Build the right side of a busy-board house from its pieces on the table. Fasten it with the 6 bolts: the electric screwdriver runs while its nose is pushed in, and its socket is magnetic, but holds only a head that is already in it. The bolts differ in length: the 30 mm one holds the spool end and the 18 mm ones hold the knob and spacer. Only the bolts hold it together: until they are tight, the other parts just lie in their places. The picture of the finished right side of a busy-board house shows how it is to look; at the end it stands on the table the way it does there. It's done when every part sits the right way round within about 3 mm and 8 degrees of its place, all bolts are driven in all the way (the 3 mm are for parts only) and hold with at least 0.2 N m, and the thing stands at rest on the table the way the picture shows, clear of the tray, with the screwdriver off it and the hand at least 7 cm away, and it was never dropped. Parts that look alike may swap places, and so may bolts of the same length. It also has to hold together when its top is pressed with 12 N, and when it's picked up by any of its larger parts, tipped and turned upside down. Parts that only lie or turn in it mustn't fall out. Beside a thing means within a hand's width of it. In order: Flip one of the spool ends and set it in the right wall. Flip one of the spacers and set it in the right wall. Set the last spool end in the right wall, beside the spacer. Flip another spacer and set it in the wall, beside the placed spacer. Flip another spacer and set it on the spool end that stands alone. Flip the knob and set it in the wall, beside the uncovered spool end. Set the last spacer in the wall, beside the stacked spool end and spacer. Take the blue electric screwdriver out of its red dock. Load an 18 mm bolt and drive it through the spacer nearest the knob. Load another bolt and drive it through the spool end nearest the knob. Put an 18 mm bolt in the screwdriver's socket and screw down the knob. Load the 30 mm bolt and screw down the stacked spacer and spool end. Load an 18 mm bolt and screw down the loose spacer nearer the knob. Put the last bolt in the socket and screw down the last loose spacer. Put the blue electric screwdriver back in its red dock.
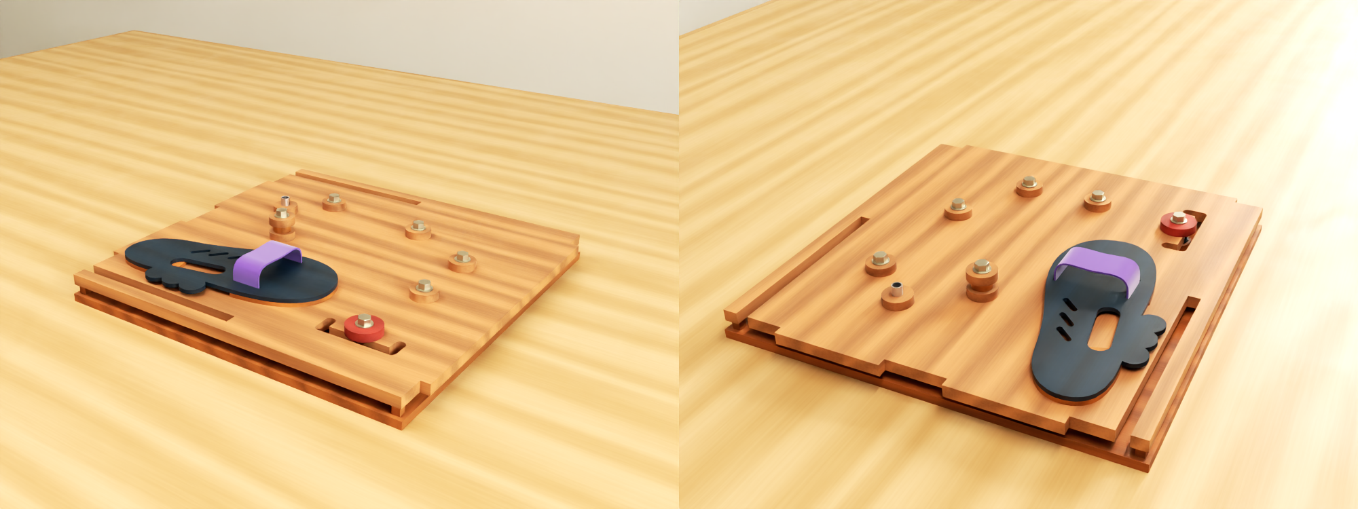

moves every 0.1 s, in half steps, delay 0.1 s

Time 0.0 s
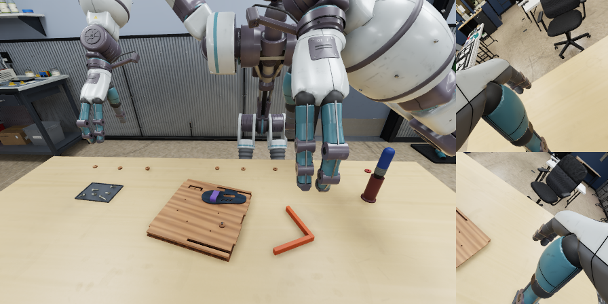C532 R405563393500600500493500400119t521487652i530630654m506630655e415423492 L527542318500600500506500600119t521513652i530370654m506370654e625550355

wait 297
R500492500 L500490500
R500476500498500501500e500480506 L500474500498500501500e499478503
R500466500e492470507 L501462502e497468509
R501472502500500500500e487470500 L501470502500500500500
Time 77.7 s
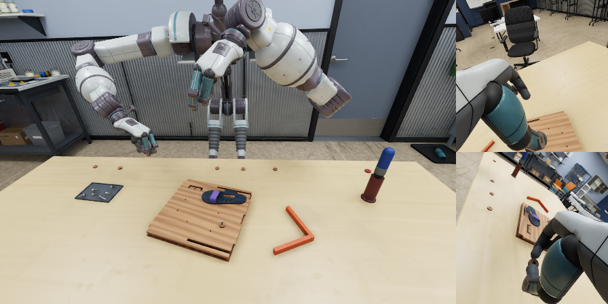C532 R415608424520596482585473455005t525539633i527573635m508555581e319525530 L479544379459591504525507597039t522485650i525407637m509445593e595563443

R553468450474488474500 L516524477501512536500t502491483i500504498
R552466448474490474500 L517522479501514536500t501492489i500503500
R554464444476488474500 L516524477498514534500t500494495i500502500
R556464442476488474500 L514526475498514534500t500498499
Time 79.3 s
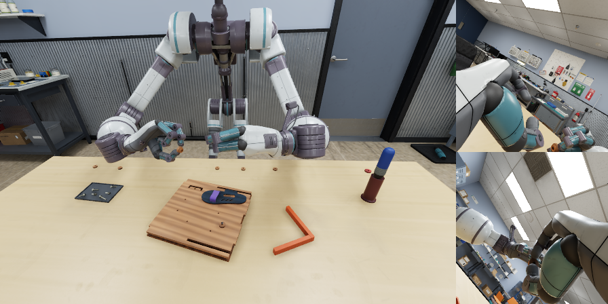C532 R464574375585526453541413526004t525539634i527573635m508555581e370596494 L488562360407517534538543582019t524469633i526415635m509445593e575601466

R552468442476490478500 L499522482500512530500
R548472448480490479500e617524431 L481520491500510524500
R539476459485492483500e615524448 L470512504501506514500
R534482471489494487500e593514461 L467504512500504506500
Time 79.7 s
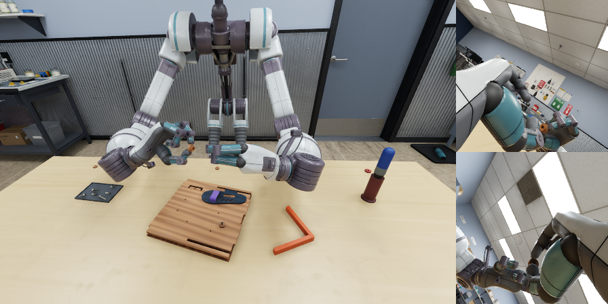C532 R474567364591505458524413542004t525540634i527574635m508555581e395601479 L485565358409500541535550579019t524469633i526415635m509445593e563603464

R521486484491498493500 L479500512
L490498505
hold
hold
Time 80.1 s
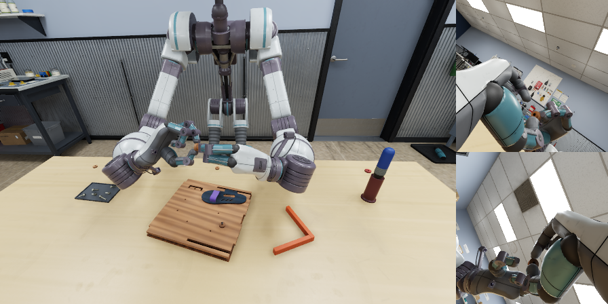C532 R477565362591500459521414546004t525540634i527574635m508555581e402602476 L482565360409499542536550579019t524469633i526415635m509445593e561603465

hold
hold
L500500500
hold
hold
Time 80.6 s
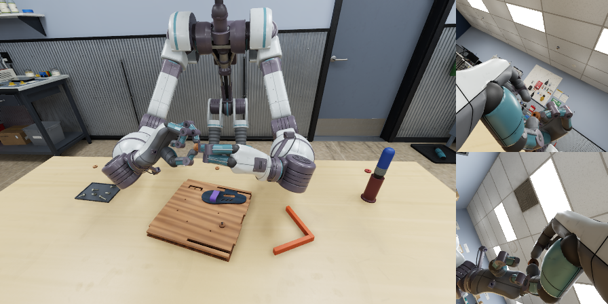C532 R477565362591500459521414546004t525540634i527574635m508555581e402602476 L482565360409500542536550579019t524469633i526415635m509445593e561603465

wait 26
L494500502t500498500
L484502505i500502500m500500499
L476504508t500497499i500503499m500501496
L477502510
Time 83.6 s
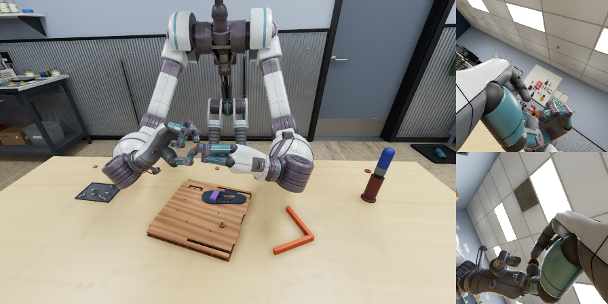C532 R477565362591500459521414546004t525540634i527574635m508555581e402602476 L480565360409500542536550579017t524468633i526416635m509445592e560604465

L481500509t500498500i500502500m500500496e504502504
L484500507t500498500m500500496e514498501
L490502503i500502500m500500496
L494500502t500501501i500499501m500500499
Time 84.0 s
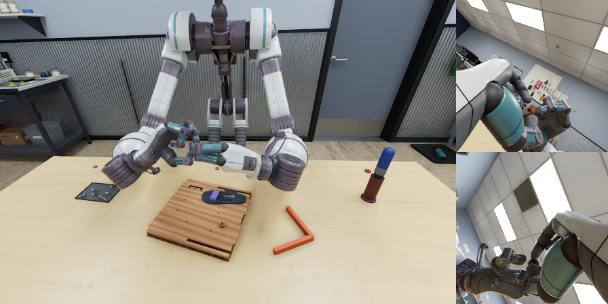C532 R477565362591500459521414546004t525540634i527574635m508555581e402602476 L476565362409500542536550579013t524465632i526418634m509446587e561604466

L496500502m500500507
hold
Lt500499500i500501500
Lt500499500i500501500
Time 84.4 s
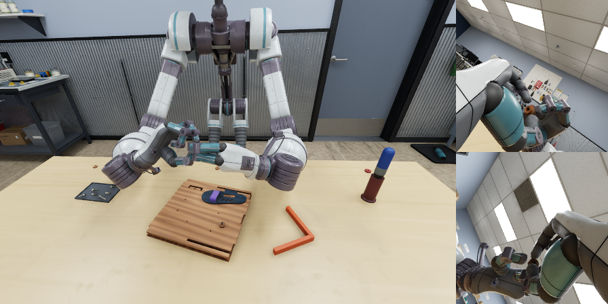C532 R477565362591500459521414546004t525540634i527574635m508555581e402602476 L476565362409500542536550579014t524466633i526417635m509446592e561605466

R500500498 Lt500497499i500503499m500500498
Lt500497499i500503499m500501496
R500500500 Lt500497499
Li500502500m500500496
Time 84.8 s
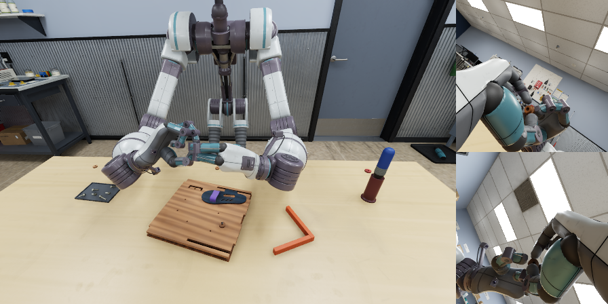C532 R477565362591500459521414546004t525540634i527574635m508555581e402602476 L476565362409500542536550579009t524463632i526421634m509447589e561605466

Li500501500m500500496
Lt500499500i500501500m500500496
Lt500498500i500502500m500500496
hold
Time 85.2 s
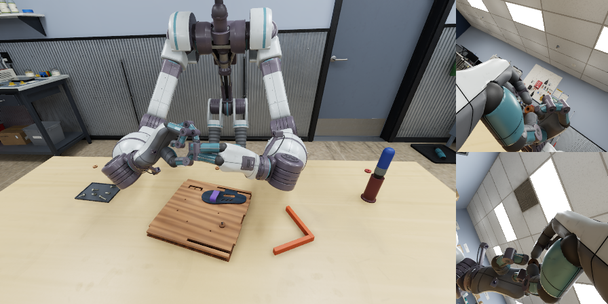C532 R477565362591500459521414546004t525540634i527574635m508555581e402602476 L476565362409500542536550579007t524461632i526422634m509447584e561605466

Rt499504498 Lt500498500i500502500m500499497
Lt500498500i500502500
Lt500498500m500499498
Lt500498500i500502500m500499499
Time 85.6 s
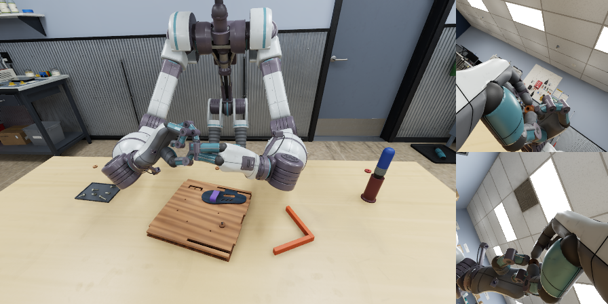C532 R477565362591500459521414546004t524540633i527574636m508555581e402602476 L476565362409500542536550579004t524459632i527424635m509445581e561605466

Lt500497499
Rt501503498 Li500502499
Li500503499
hold
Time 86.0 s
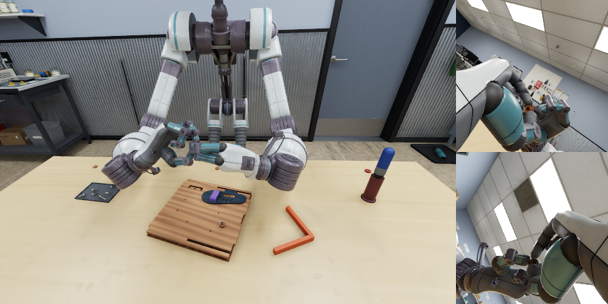C532 R477565362591500459521414546004t524540633i527574636m508555581e402602476 L476565362409500542536550579004t524459633i527424635m509445581e561605466

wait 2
Rt500502499i500498499
Rt500501500i500499500
Rt500499500i500501500
hold
Rt500498500i500502500
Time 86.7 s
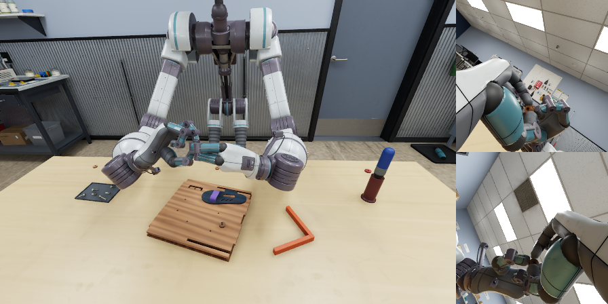C532 R477565362591500459521414546005t524539633i527574636m508555581e402602476 L476565362409500542536550579004t524459633i526425635m509445581e561604466

Rt500498500i500502500
Rt500496500i499506500m500499504
Rt501493500i499508499m500500507
Rt500495500m500500508
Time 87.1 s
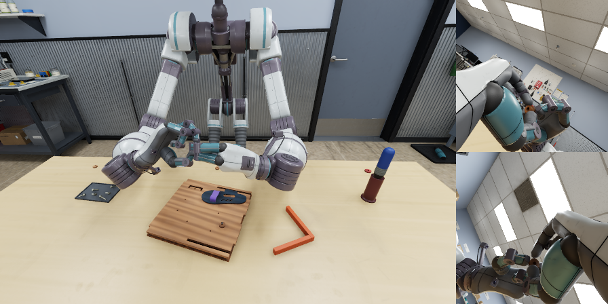C532 R477565362591500459521414546010t524536633i526579636m508554583e402602476 L476565362409500542536550579004t524459633i526425635m509445581e561605466

Rt500498500m500500507
Rm500500505
hold
hold
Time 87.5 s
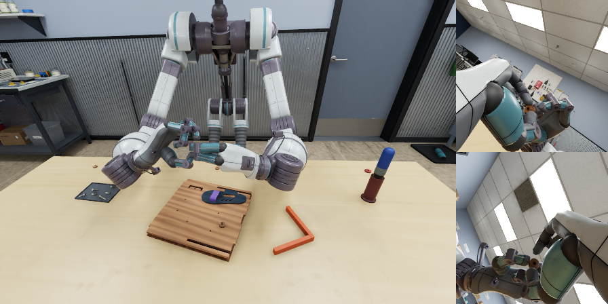C532 R477565362591500459521414546016t524532633i526584635m508554592e402602476 L476565362409500542536550579004t524459633i526425635m509445581e561605466

Rm500500501
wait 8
R498500500e506504502 L502500498
R482498507e509510509 L518500493
R467500518502500502500e504516522 L531504488498500496500
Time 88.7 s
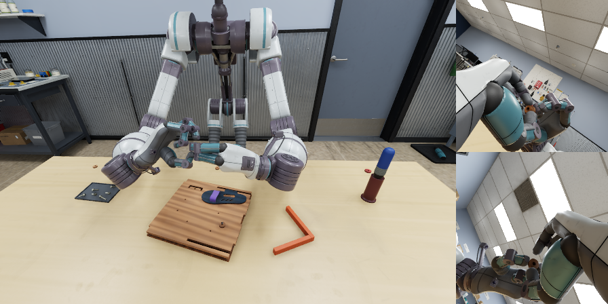C532 R476565363591500459521414546016t524532633i526584635m508554593e403603477 L477566362409500542536550579004t524459633i526425635m509445581e561604466

R456508533507502508500 L531514490493500486500
R459518547509504513500 L522524494488502477500
R476528556515506519500 L510532501484502471500
R498534556520506525500 L504534504482504469500
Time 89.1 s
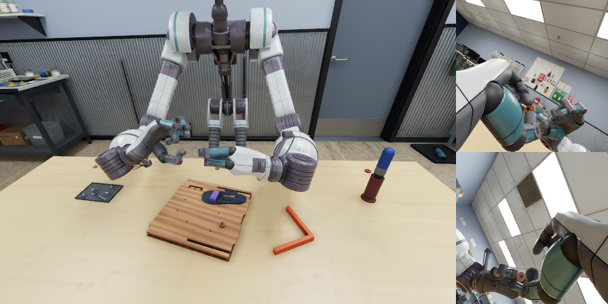C532 R468569372589512456531413538016t524532633i526584635m508554593e394606488 L482571360411516542544550574004t524459633i526425635m509445581e568600463

R510534555520506529500e426496557 L504534502482504469500
R514534553520506529500 L504534502482504467500
R514536553522506528500 L502538504482502467500
R514536555522508526500e421470542 L502536506482502467500
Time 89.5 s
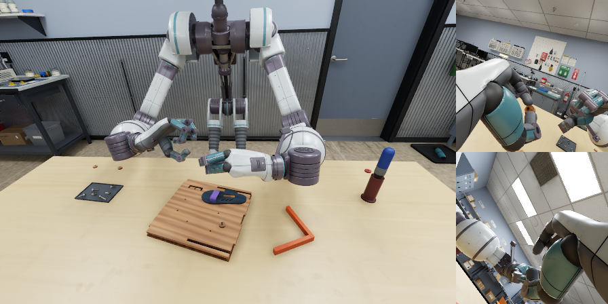C532 R470578383581538456551417522016t524532633i526584635m508554593e378604500 L483580361418542540557548566004t524459633i527425635m509445581e574595460

R512536555520508527500 L502536506484504467500
R512538555520506529500 L502534504484504469500
R514538555522506528500 L502536504482502469500i501503498e531478492
R516536553522506528500 L502540506482502467500
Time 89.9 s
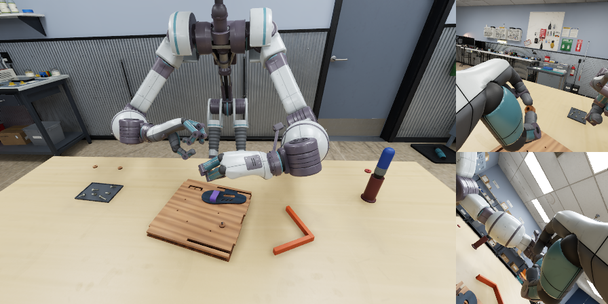C532 R473587396568561459568427506016t524532633i526584635m508554593e361595506 L484589362432565535569541559004t524459633i527425635m509445581e580591458

R516538553520506529500 L504538504482504467500t501497500
R516538551520506529500 L502534504482504469500i500503499
R516538551522508528500 L502536504482502469500
R516536553522508528500 L501536508482502467500
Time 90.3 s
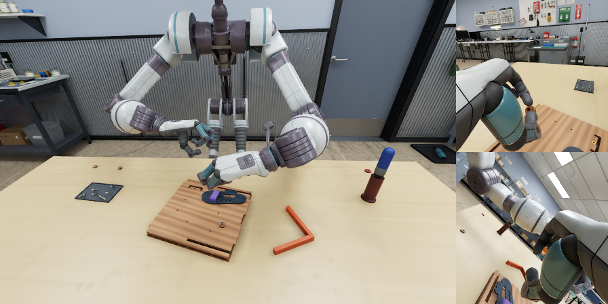C532 R476596407551580467582444491016t524532633i526584635m508554593e350583505 L485599363450583526579531553004t525459634i527425635m509445581e585587456

R514538555522506528500 L501536508482504467500
R514538553522506528500 L499536508482504469500
R514540553522508528500 L499538508482502469500
R516538551522508528500 L501540508482502467500
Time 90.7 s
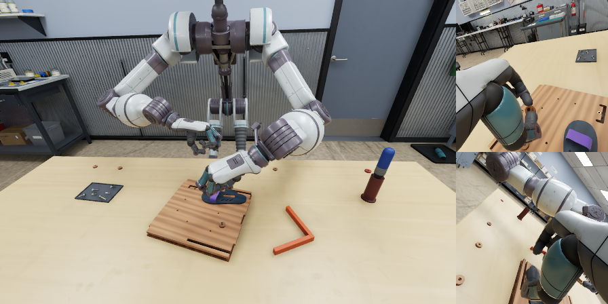C532 R478606420531593479591465479016t524532633i526584635m508554593e348578502 L486607364472595515586518547004t525459634i527425635m509445581e588585455

R516538549522508528500 L501540508484504467500t500496498
R515540547522506530500 L501542508484504469500
R515548547522506530500 L500550506484502475500
R517556545520506527500 L500556504488502479500
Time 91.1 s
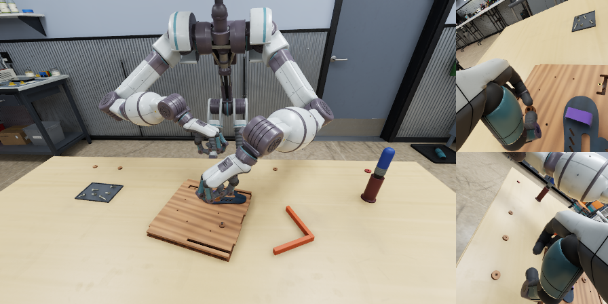C532 R480615431509599493595490470016t524532633i526584635m508554593e354582496 L487617365495600503590504544004t525459633i527425635m509445581e589583455

R512568531513504519500 L498552502493502488500
R507576518507502510500 L498538500
R503566508 L498522500
R500544502
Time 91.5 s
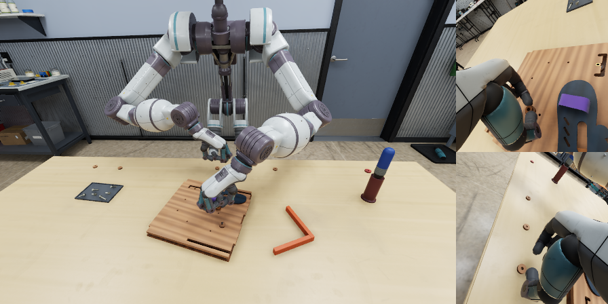C532 R482630436500600500594500467016t524532633i526584635m508554593e358587497 L487626365500600500590500543004t525459633i527425635m509445581e587585456

R500522500
R500508500
hold
hold
hold
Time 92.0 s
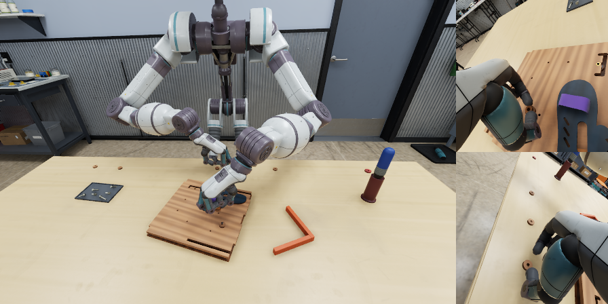C532 R482633436500600500594500467016t524532633i526584635m508554593e358588498 L487626365500600500590500543004t525459633i527425635m509445581e587585456

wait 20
Lt500496498
hold
hold
hold
hold
hold
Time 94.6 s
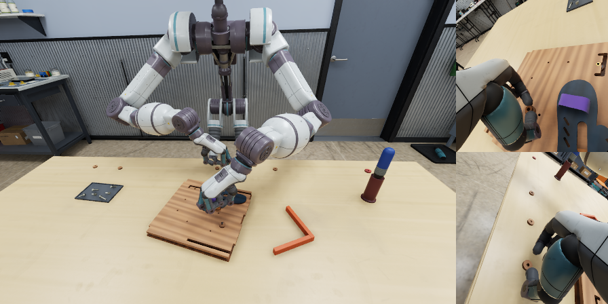C532 R482633436500600500594500467016t524532633i526584635m508554593e358588498 L487626365500600500590500543004t524459633i527425635m509445581e587585456

hold
L500504502
L500508504
L500510506
L498510504
L498510504
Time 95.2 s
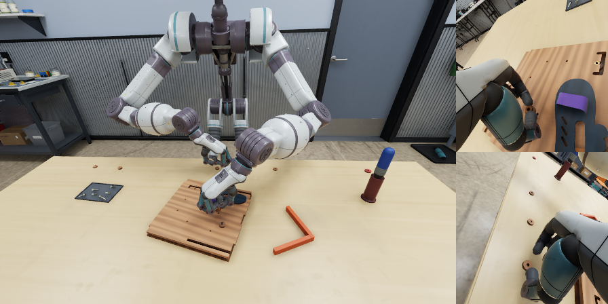C532 R482633436500600500594500467016t524532633i526584635m508554593e358588498 L487628366500600500590500543004t524459633i527425635m509445581e588586457

L498510504
L500510502
L500510500
L500508500
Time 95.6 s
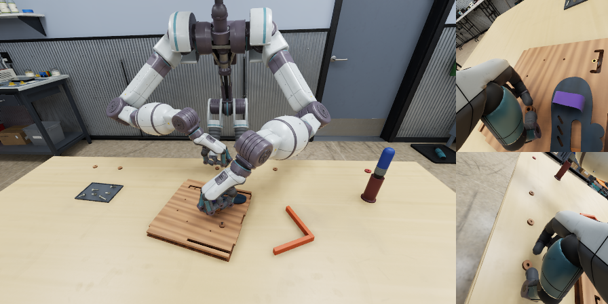C532 R482633436500600500594500467016t524532633i526584635m508554593e358588498 L487630366500600500590500543004t524459633i527425635m509445581e587587457

L500508500
L500506500
L500506500
hold
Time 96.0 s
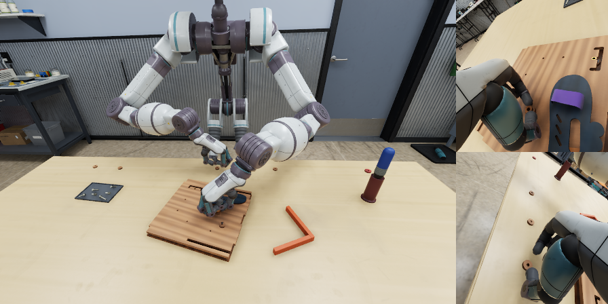C532 R482633436500600500594500467016t524532633i526584635m508554593e358588498 L487632366500600500590500543004t524459633i527425635m509445581e587588458

L502502500
L500504500
L500504500
L500504500
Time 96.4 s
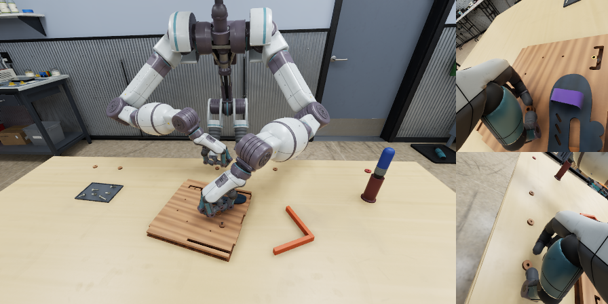C532 R482633436500600500594500467016t524532633i526584635m508554593e358588498 L487632366500600500590500543003t524458633i527425635m509445581e587588458

L500500500
hold
hold
hold
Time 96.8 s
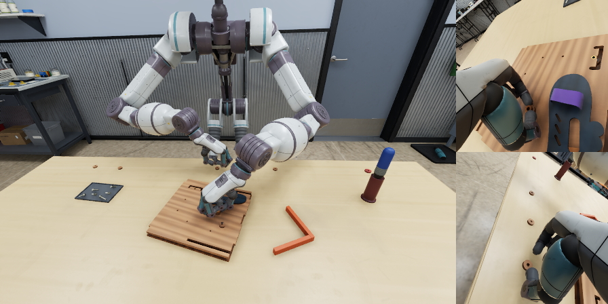C532 R482633436500600500594500467016t524532633i526584635m508554593e358588498 L487632366500600500590500543003t524458633i527425635m509445581e587588458

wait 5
Lt500498499i500502499
Lt500499500i500501500
Lt500501500i500499500
hold
Lt500502500i500498500
Lt500505500i499496500m500501505
Lt500507500i499494500m500500507
Li499495500m500500508
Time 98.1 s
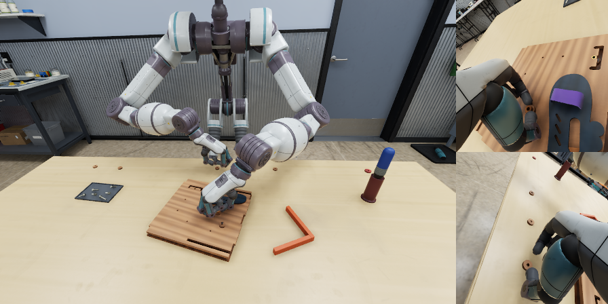C532 R482633436500600500594500467016t524532633i526584635m508554593e358588498 L487632366500600500590500543008t524461633i526422635m509446584e587588458

Lm500500507
hold
hold
Lm500500501
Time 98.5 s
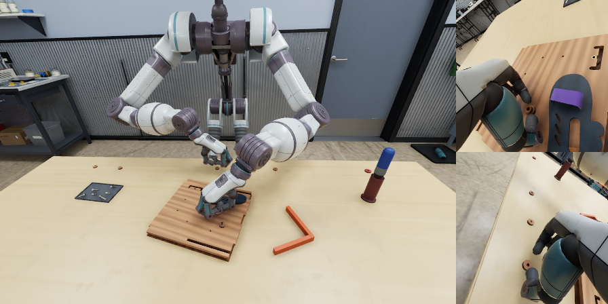C532 R482633436500600500594500467016t524532633i526584635m508554593e358588498 L487632366500600500590500543014t524466633i526418635m509446592e587588458

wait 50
Rt500501500i500499500
R500504502
R500508506t500503500i500498500m500500497
R500510506i500497499m500499496
R500510504t500503499m500500496
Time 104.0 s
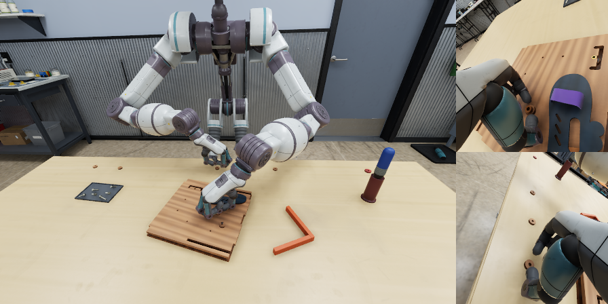C532 R482635437500600500594500467012t524535633i526581634m508554590e358588499 L487632366500600500590500543014t524466633i526418635m509446592e587588458

R500510502m500500496
R500510502t500502499i500499500m500500496
R500510500t500498501i499501501m500500505
R500506500
